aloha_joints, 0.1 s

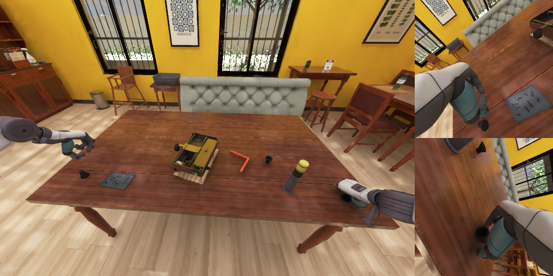R joints 72 93 -83 107 12 -31 44, 568 -682 23, 15 -53 -84, 96 27 0, 33, tips 21 21 153, 22 95 155, 9 54 93. L joints 63 81 -40 94 82 -51 1, 702 593 181, 0 0 -100, -98 17 0, 1, tips 24 -42 133, 27 -74 135, 9 -54 93. Torso joints 450. Base. Head 0 38. Camera 217 0 659, 79 0 -62, 0 -100 0
[1.097, 1.407, -0.701, 1.648, 1.431, -0.883, 0.012, 0.01, 0.024, -0.042, 0.133, 0.027, -0.074, 0.135, 0.009, -0.054, 0.093, 1.260, 1.616, -1.453, 1.876, 0.217, -0.540, 0.776, 0.27, 0.021, 0.021, 0.153, 0.022, 0.095, 0.155, 0.009, 0.054, 0.093, 0.450, 0.000, 0.000, 0.000, 0.000, 0.664]

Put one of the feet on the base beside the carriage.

[1.097, 1.407, -0.701, 1.649, 1.431, -0.883, 0.012, 0.01, 0.024, -0.043, 0.133, 0.027, -0.074, 0.135, 0.009, -0.054, 0.093, 1.260, 1.616, -1.454, 1.875, 0.215, -0.538, 0.778, 0.25, 0.021, 0.025, 0.153, 0.022, 0.093, 0.155, 0.008, 0.054, 0.093, 0.450, 0.000, 0.000, 0.000, -0.002, 0.666]
